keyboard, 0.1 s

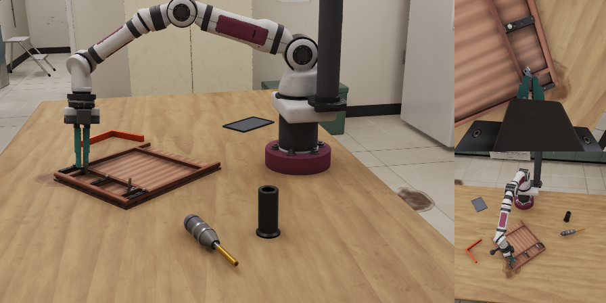R -373 457 1261, -4 97 -23, -91 -13 -40, 6. Camera 1254, -1 33 95, 100 2 0

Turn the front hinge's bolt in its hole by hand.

> e8 l2
